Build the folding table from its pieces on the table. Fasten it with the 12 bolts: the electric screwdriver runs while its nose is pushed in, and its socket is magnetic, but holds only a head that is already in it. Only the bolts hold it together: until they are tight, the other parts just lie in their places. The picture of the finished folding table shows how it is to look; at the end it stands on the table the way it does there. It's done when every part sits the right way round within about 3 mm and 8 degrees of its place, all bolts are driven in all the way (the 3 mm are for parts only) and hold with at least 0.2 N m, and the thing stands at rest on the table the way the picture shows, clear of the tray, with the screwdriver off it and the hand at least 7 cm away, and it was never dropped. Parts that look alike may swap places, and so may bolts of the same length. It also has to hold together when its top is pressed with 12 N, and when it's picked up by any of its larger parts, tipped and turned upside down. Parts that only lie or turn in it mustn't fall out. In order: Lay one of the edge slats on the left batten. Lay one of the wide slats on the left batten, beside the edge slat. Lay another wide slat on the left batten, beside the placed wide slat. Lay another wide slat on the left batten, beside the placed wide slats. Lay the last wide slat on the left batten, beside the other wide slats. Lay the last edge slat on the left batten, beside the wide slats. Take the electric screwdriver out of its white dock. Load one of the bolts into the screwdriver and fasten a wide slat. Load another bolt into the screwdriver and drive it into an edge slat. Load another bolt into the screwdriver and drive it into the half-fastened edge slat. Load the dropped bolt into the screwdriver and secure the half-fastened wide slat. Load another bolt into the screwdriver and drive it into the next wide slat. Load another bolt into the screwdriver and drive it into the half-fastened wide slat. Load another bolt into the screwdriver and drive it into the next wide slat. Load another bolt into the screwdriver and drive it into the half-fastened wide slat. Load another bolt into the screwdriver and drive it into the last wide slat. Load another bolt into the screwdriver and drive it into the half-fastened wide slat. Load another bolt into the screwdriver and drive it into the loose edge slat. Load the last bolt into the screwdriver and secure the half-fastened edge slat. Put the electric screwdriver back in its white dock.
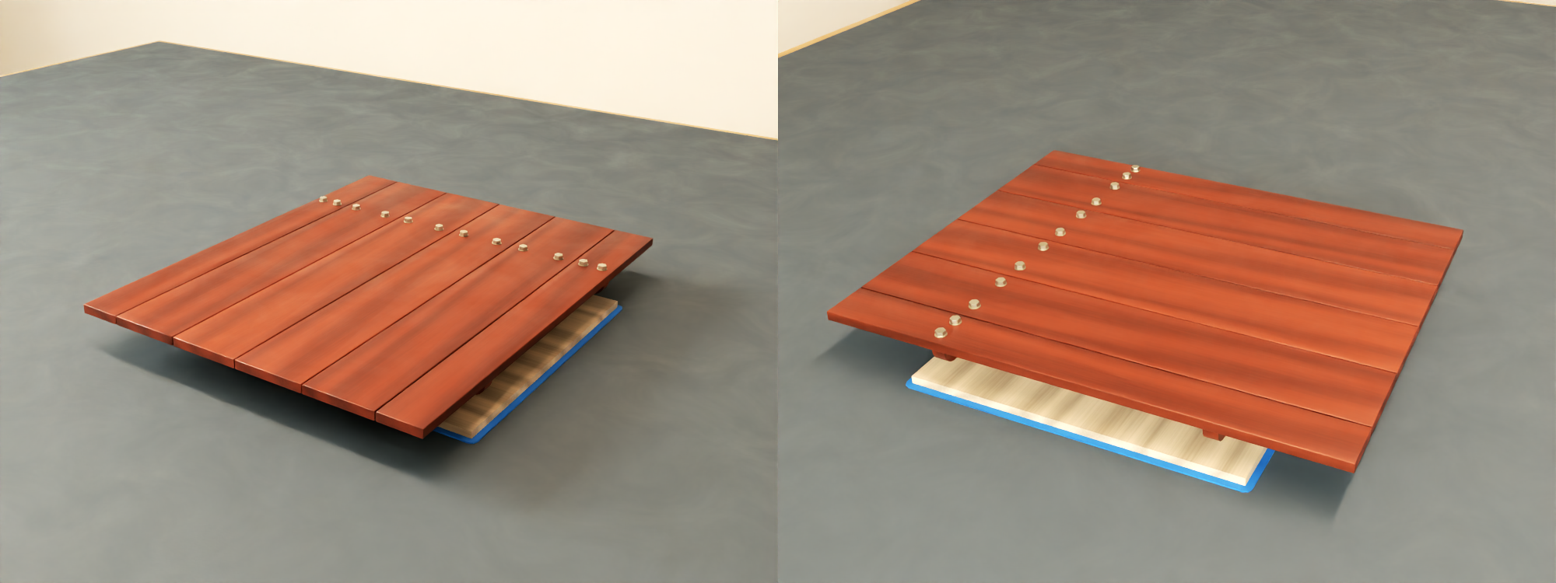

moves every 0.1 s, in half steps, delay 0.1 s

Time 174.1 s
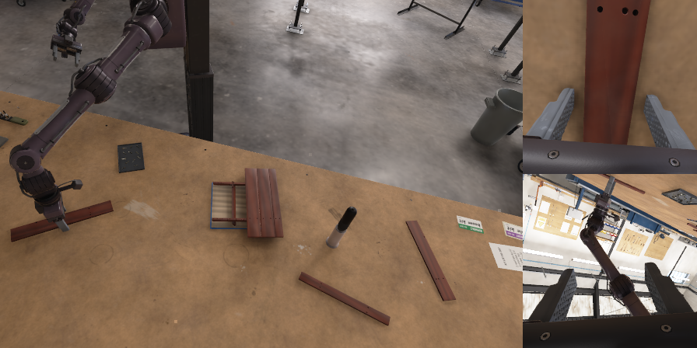C551 R327717556529510405583547530068e348666678 L367764396501600500544500410070e401664457

hold
hold
hold
hold
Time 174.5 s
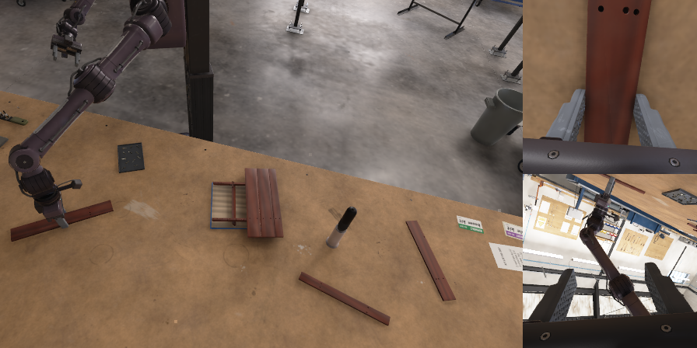C551 R326717557529510405583547530068e348666678 L367764396501600500544500410047e401664457

L503502501498500501493
L503502501498500501504
hold
hold
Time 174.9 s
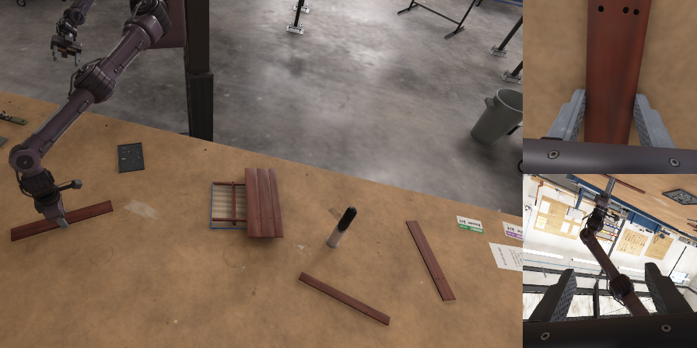C551 R326717557529510405583547530068e348666678 L367764396500600500544500410047e401664457

hold
hold
hold
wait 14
R496498500498500501500 L505498502
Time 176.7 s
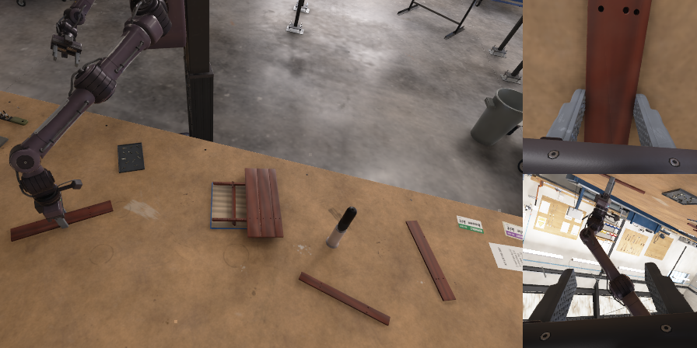C551 R326717557529509405583547530068e348666678 L367764396500600500544500410047e401664457

R477494498493500499500 L504492503
R460492495488500499500 L503480505
R453492498487500500500 L498464514503504501500
R460492499487498500500 L494454529508510503500
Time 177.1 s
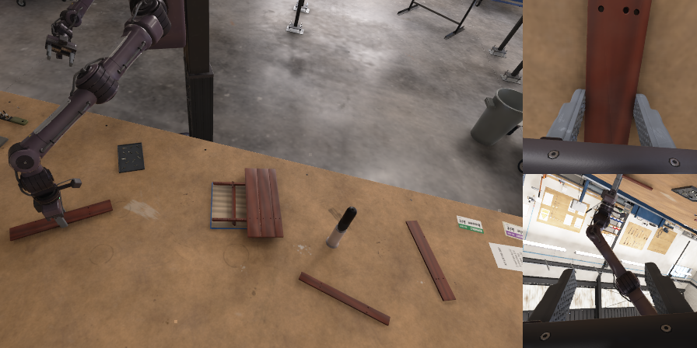C551 R317716555530501405583549526068e346669674 L366760398500600501542501409047e406659453

R480496500 L489452552513520505500
R496498502 L486454575518528509500
L482460593524536513500
L477466601526540514500
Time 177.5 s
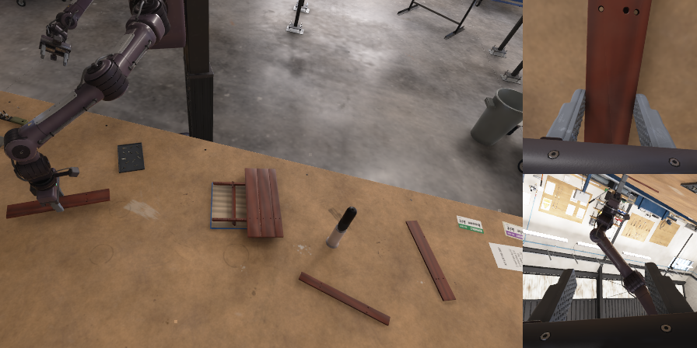C551 R316716555530499405583550526068e345671672 L363751411495599514523514404047e417652448

L472472601526540517500
L472472599524538518500
L470470600524538522500
L470468605525540526500
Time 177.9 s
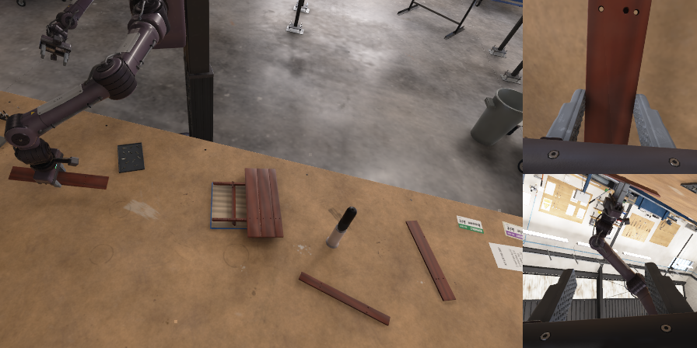C551 R315716555530499405583549526068e345671672 L356745433489594533490532406047e423650447

L472466606525540526500
L471466604524538528500
L473470599523534529500
L474470596521532530500
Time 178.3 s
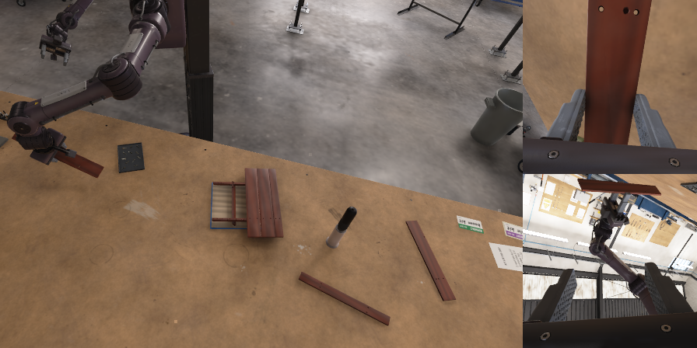C551 R316716555530499405583549526068e345671672 L349739456483583553456542421047e426650447

L473466599520532533500
L472462601521530535500
L474464596519528535500
L475466593518526538500
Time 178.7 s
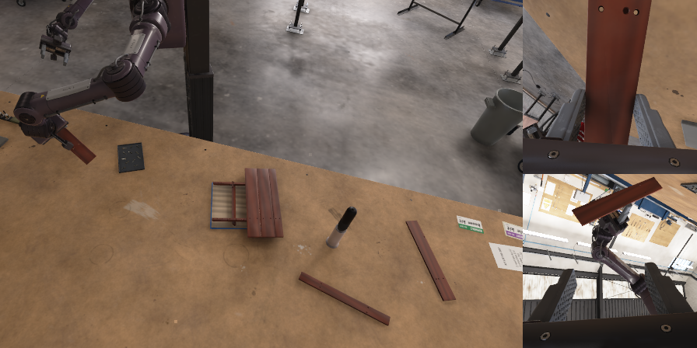C551 R316716555530499405583549526068e345671672 L343731477478569569429537440047e428651447

L476464595519526540500
L478466599519524540500
L475466602518522543500e490512502
L474466600519520544500
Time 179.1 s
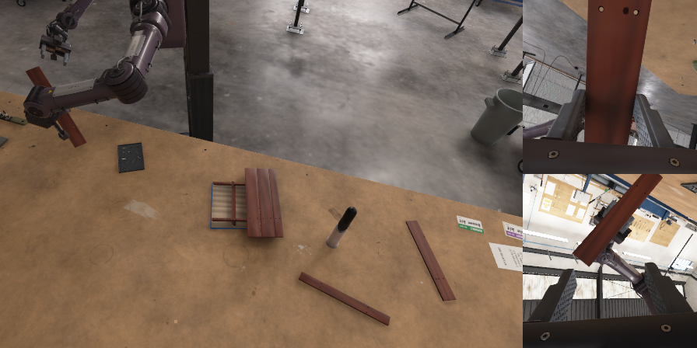C551 R316716555530499405583549526068e345671672 L337724499474550582410518460047e428653447

L475466593519518544500
L476468591516516543500
L474466592515512546500
L475464593516510548500
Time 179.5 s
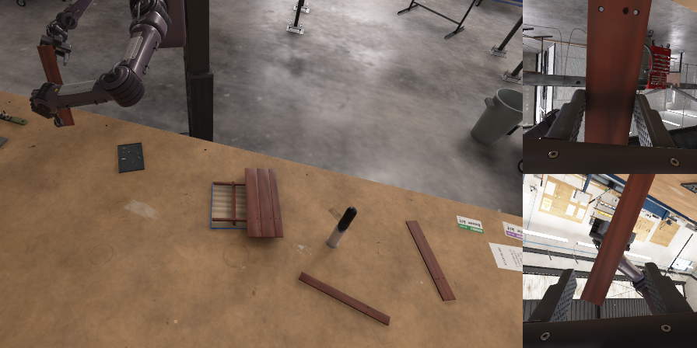C551 R316716555530499405583549526068e345671672 L331715522470527592405486473047e424658449

L476464595516508548500
L475468593516508548500
L477472584515504542500
L482476566512502534500
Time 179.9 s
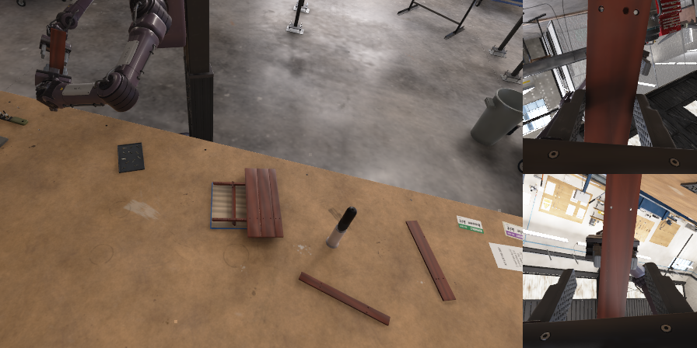C551 R316716555530499405583549526068e345671672 L326709540470508595412460475047e417667452

L489482547507500525500
L496488529505500515500
L500492513
hold
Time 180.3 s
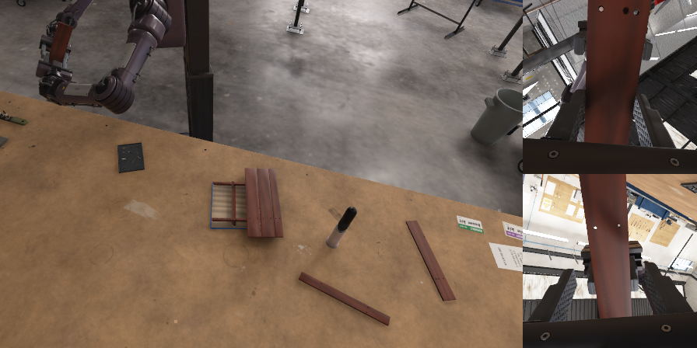C551 R316716555530499405583549526068e345671672 L324706547470500595417450474047e414671455

hold
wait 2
B499501503
B493505515
B484511533
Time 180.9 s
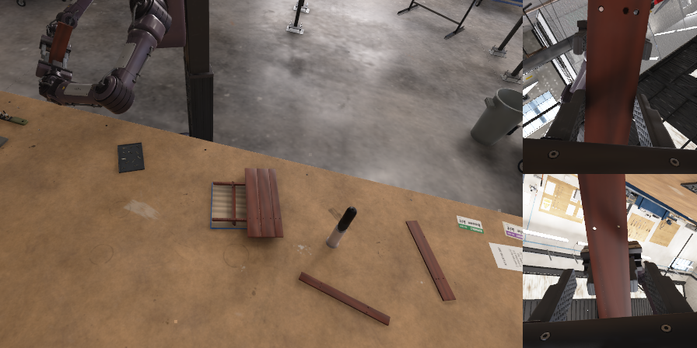C551 R316716554531499405583549527068e344671670 L324706546469500595418450473047e418671454

B476516548
B473518553
B475517549
B482513537
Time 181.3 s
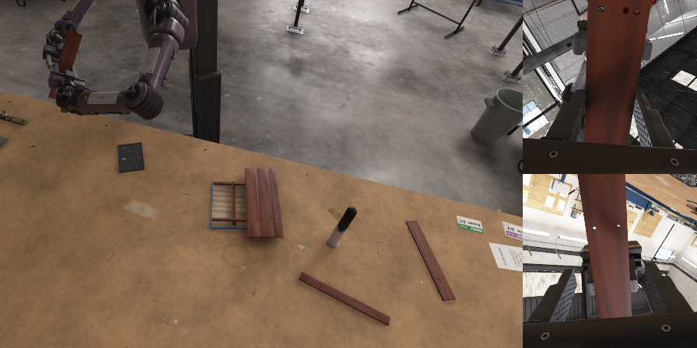C551 R337715532546500411577550540068e345671652 L346706525454500589423450460047e450671450

B491506519
B495504512
B492508521
B485516538
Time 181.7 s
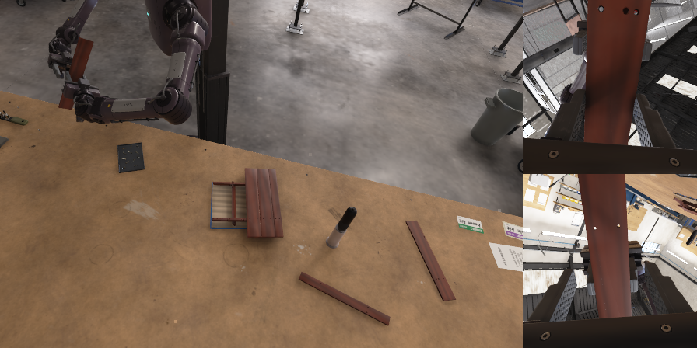C551 R341716526550499414576549543068e345671644 L351707520449500586425451456047e462671449

R517492494499500503500 B478521551
B476523554
B480520547
B487514532
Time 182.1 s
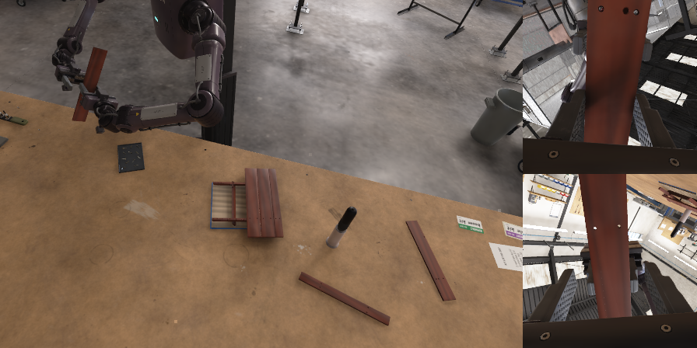C551 R368715505564500423566550555068e349671624 L379706500436499577434450444047e496671450

R486504507 B494506514
B496505512
B492512526
B486521544
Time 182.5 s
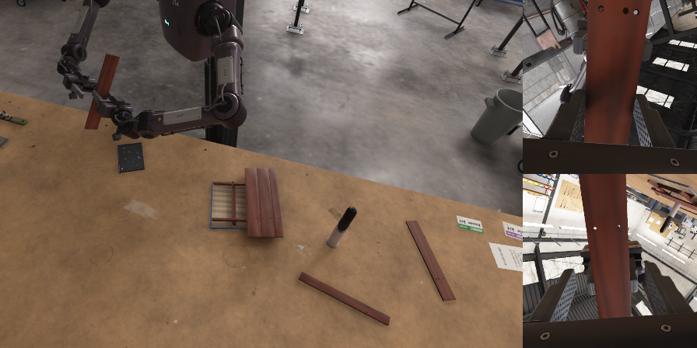C551 R373717499568498427564549559068e351671616 L384707495431501573437451441047e507671451

B482527553
B482527552
B486521542
B492512525
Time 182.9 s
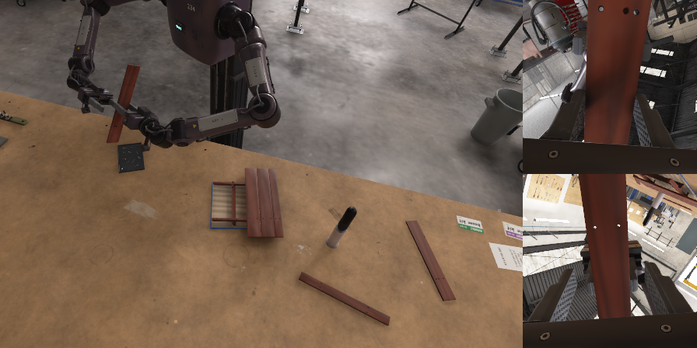C551 R403715482579500439553550568068e358671595 L414706479421499561447450431047e539671455

B497505511
B497509516
B493518534
B489527549
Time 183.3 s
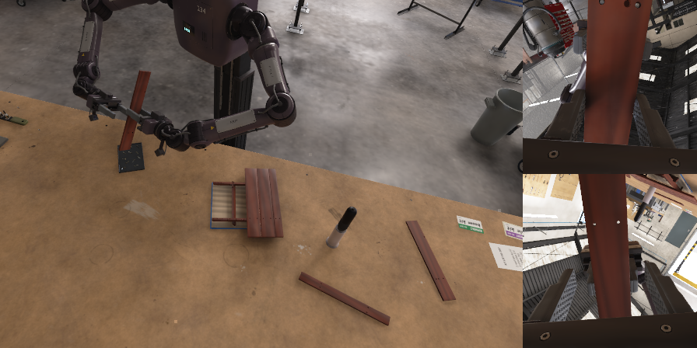C551 R406716478582498442551550570068e362671585 L418707477418501557450451429047e551671458

B488531554
B489528548
B492520534
B497509516
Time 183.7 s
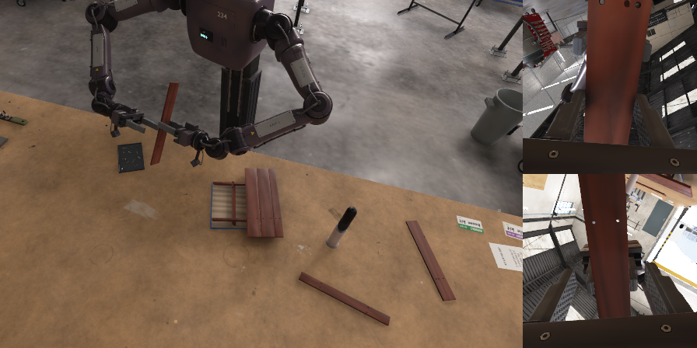C551 R439715463590500456538550578068e374671564 L450706463410499544462450422047e579671466

B499506512
B498513525
B496524542
B495531552
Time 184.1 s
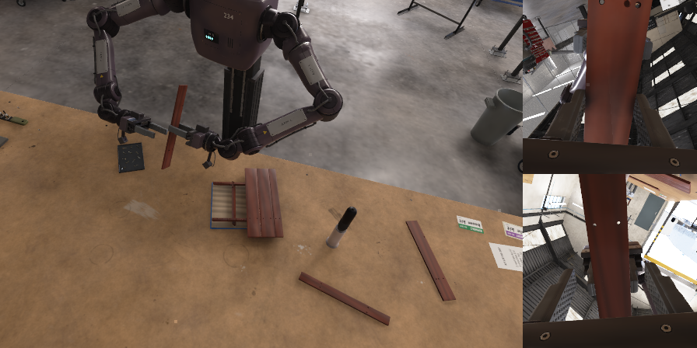C551 R446716459592498461534550580068e380671553 L457706460408501538466450420047e592671470

B495533553
B495527544
B497516526
B499506512
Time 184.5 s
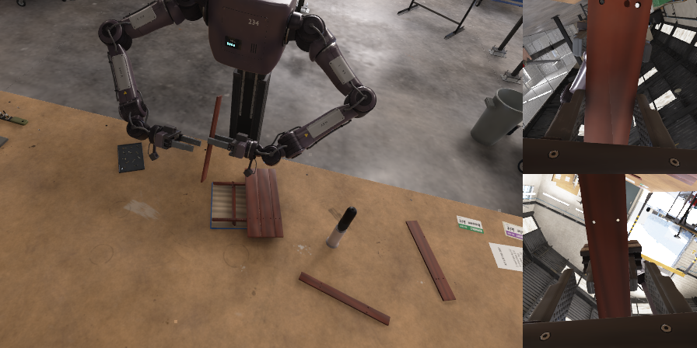C551 R481716448597500476521550584068e394671534 L492706451403499523480450416047e616671480

B501508515
B501518531
B501528547
B501532554
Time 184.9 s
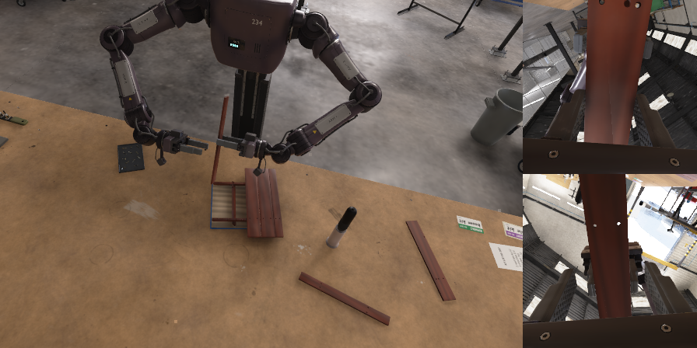C551 R488716445598498482516550585068e404671521 L500706448401501517485450415047e629671487

B501531550
B501524537
B500511518
hold
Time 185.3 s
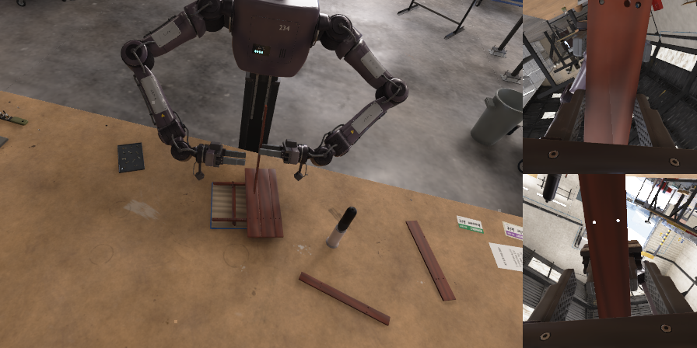C551 R521716439600500496503550587068e419671506 L532706444400499503498450413047e647671498

hold
hold
hold
hold
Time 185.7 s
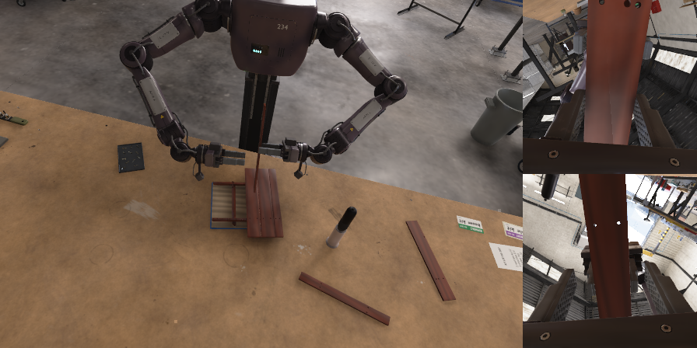C551 R517716439600499496504550587068e419671506 L528706444400500504497450413047e646671498

hold
hold
hold
hold
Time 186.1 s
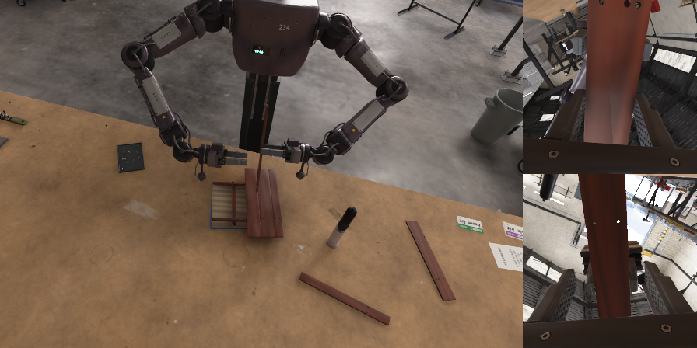C551 R519716439600499496504550587068e419671506 L529706444400500504497450413047e647671498

hold
hold
hold
hold
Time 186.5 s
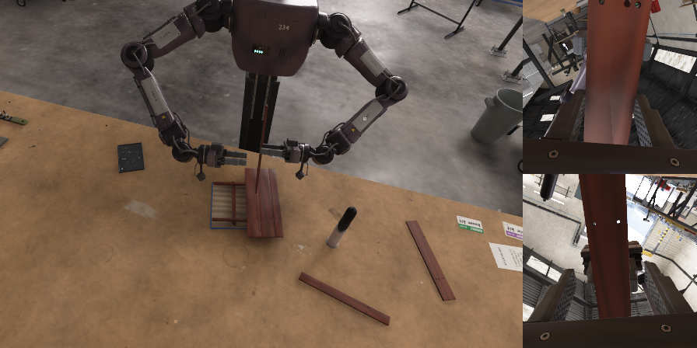C551 R519716439600499496504550587068e419671506 L529706444400500504497450413047e647671498

hold
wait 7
R504498503
R507500501
R515502499
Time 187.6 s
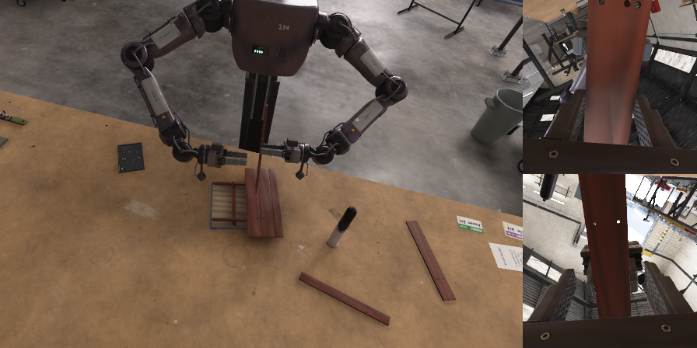C551 R520716439600499496504550587068e419671506 L529706444400500504497450413047e647671498

R526502499
R534502497
R536504496501500502500
R532502498
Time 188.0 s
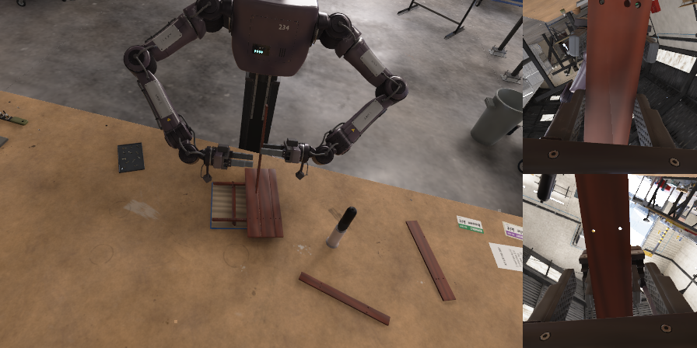C551 R527717438600500496503550587068e422673503 L529706444400500504497450413047e647671498

R524500500
R516500501
R510500502
hold
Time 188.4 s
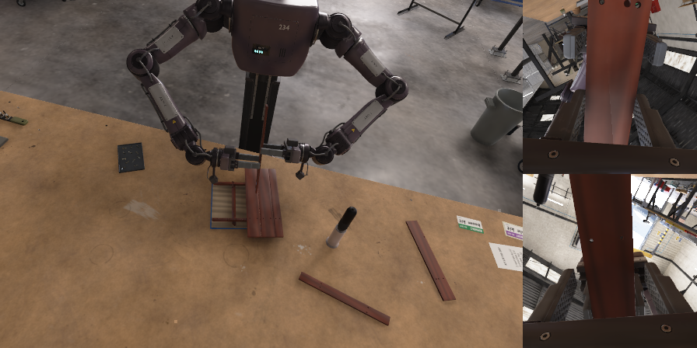C551 R530717438600500496504550587068e424674502 L529706444400500504497450413047e647671498

R502498504
R501498502500500500472
hold
hold
hold
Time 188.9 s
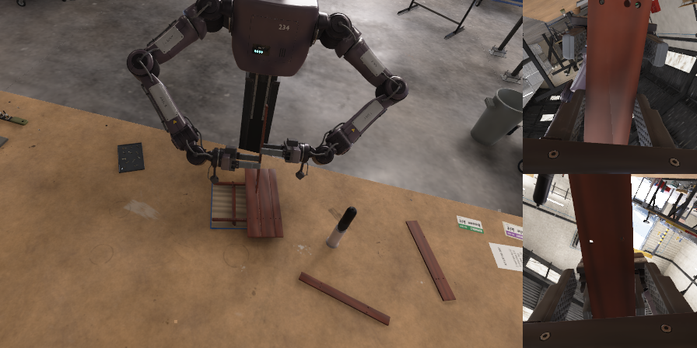C551 R530717438600500496504549587065e424674502 L529706444400500504497450413047e647671498

hold
hold
hold
R499498503500500500493
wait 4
L501498502500500500521
hold
hold
hold
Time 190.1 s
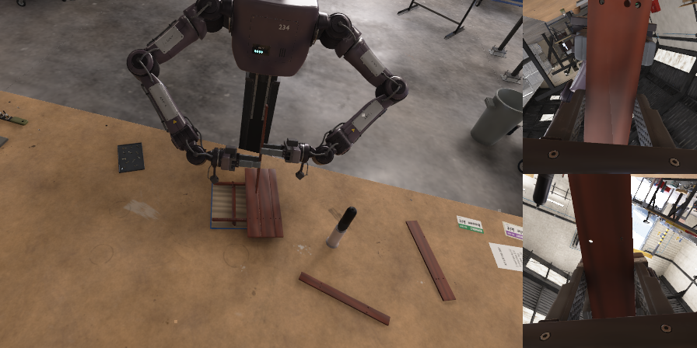C551 R530717438600500496503549587047e424674502 L529706444400500504497450413047e647671498

hold
hold
hold
L508500503
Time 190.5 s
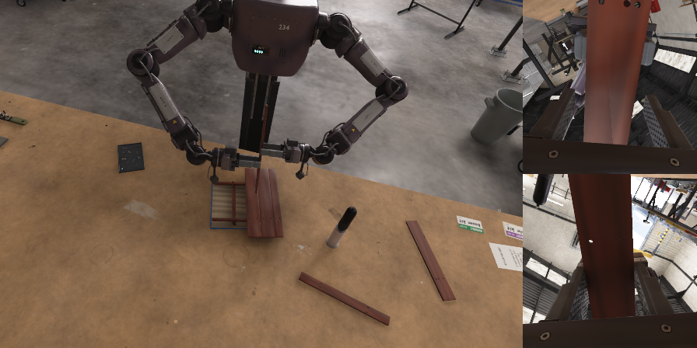C551 R530717438600500496503549587047e424674502 L529706444400500504497450413068e647671498

L517500503
L531498501
L542498500
L538498502
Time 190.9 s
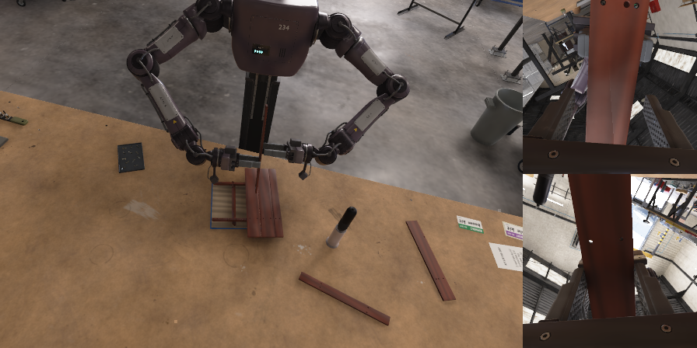C551 R530717438600500496503549587047e424674502 L534706444400500503497450413068e649669501

L525500502
L512500501
hold
L499498503
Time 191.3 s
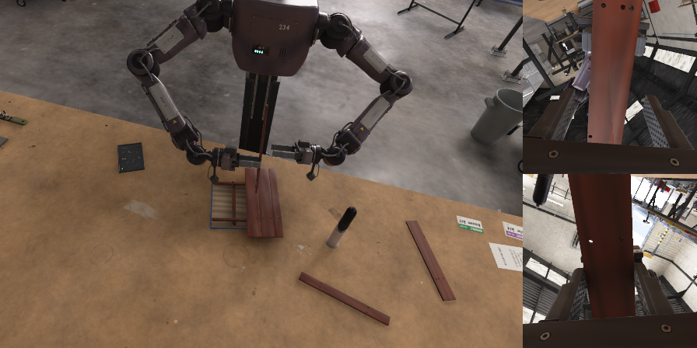C551 R530717438600500496503549587047e424674502 L539706444400500504497450413068e651668502

hold
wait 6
R501500502498500501500 L504498503
R499506498494500507500 L512500503499500498500
R497512493488500517500 L528502502499500494500
